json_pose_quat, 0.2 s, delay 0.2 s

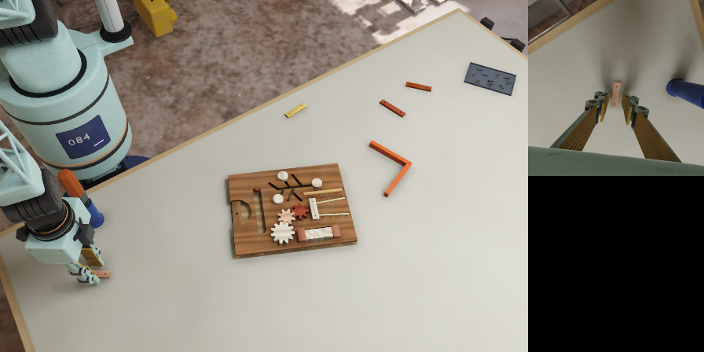R 493 -132 37, 2 1 -100, -81 58 -1, 32. Base. Camera 1094 -7 1103, -47 29 -83, 54 84 -1
{"arm": {"position": [0.493, -0.132, 0.037], "rotation": [0.008, -0.458, 0.889, -0.001], "gripper": 0.032}, "base": [0.000, 0.000, 0.000]}

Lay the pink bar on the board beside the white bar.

{"arm": {"position": [0.494, -0.131, 0.036], "rotation": [0.004, -0.458, 0.889, -0.003]}}
